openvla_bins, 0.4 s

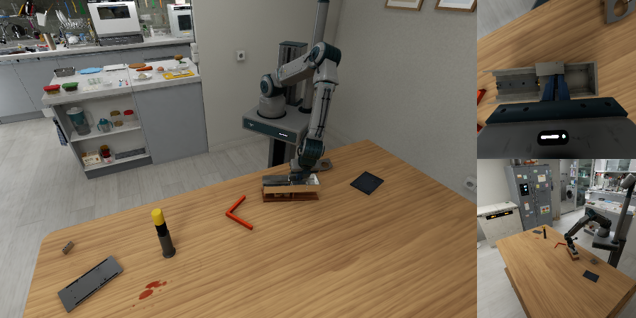R 269 77 1086, 1 51 86, 100 -4 2, 6. Base. Camera 811, -2 -81 -59

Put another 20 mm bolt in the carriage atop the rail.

127 128 128 128 128 128 0 128 128 128
